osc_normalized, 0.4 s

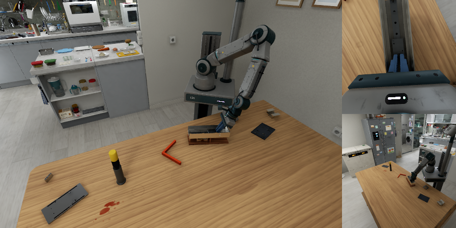R 383 137 79, 9 -43 -90, -96 -28 4, 6. Base. Camera 1259 87 811, -78 -22 -59, -27 96 -2

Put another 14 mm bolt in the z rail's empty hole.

[-0.006, 0.003, -0.004, 0.000, 0.000, 0.000, 1.00, 0.000, 0.000, 0.000]
